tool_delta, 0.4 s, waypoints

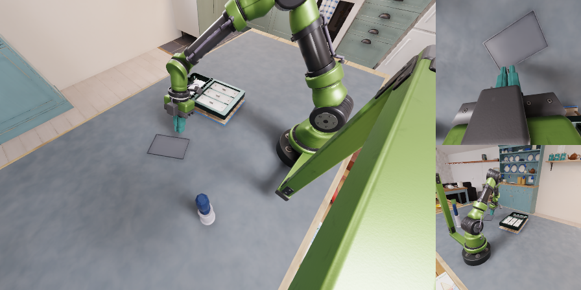R -147 463 379, -15 95 -27, -87 0 50, 6. Camera 533, 0 84 55, 100 0 0

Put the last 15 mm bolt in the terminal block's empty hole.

R376562433493499518497
